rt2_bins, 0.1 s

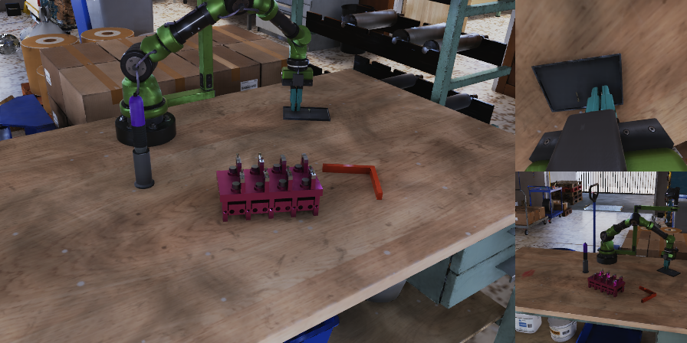R 84 475 20, 8 -5 -100, -54 -84 0, 6. Camera 1270 -463 631, -72 49 -49, 55 84 2

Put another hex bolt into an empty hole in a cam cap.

0 128 128 132 128 128 132 255
